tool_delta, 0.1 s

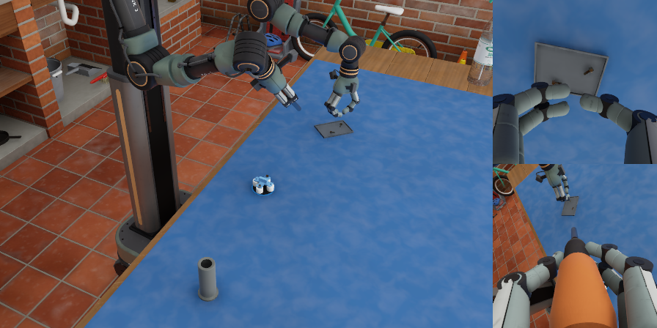R 103 609 1088, 39 73 57, 54 32 -78, 21, tips 0 -19 145, 12 20 146, -12 18 147. L 331 861 1390, -4 100 -4, 89 5 45, 11, tips 0 14 129, 12 -13 131, -12 -13 131. Base. Camera 924, 1 61 79, 100 -1 0

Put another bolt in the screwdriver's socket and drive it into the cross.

R500500499500500500485t500523489i500479491m500484494 L506515530495503523501i500500500m500500500 B500500500
